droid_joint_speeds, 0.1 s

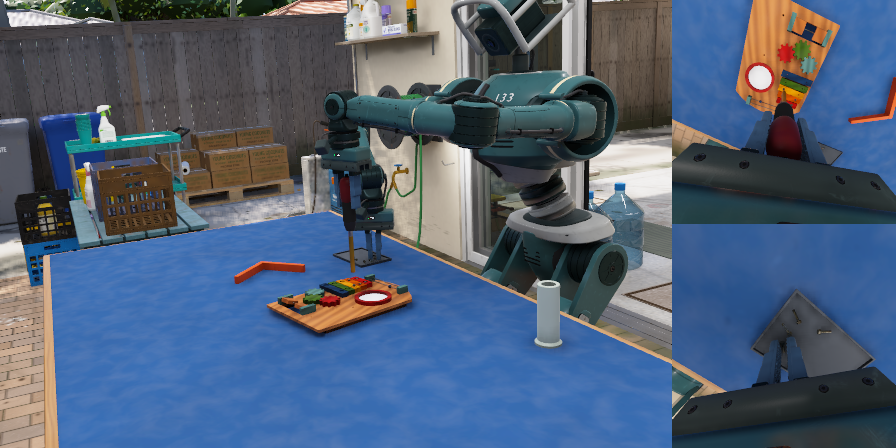R joints 93 53 -125 124 -107 62 16, 339 -216 15, 0 0 -100, 85 -52 0, 10. L joints 94 13 -84 76 -87 97 83, 507 22 222, 0 -1 -100, 34 -94 1, 34. Torso joints 352. Base. Camera 1083 1354 520, -37 -90 -23, -92 39 -7

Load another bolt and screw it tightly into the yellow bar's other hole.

[0.01, 0.09, -0.03, 0.05, -0.03, 0.00, -0.03, 0.81, 0.00, 0.00, 0.00, 0.00, 0.00, 0.00, 0.00, 1.00, 0.000, 0.000, 0.000, 0.00]
